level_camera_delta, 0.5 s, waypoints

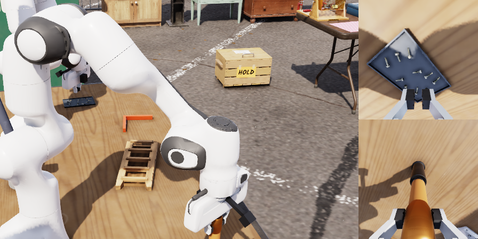R 107 747 957, 0 100 0, -69 0 -72, 34. L -475 876 2142, 0 100 0, 35 0 94, 10. Camera 940, 1 43 90, 100 -2 0

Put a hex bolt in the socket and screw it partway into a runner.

R500500500500500500466 L500505494500570500501
